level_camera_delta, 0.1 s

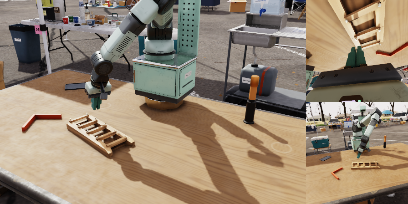R -247 513 1133, -23 93 30, -84 -4 -55, 6. Camera 616, 0 40 92, 100 0 0

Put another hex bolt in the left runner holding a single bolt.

R535503467509474508494
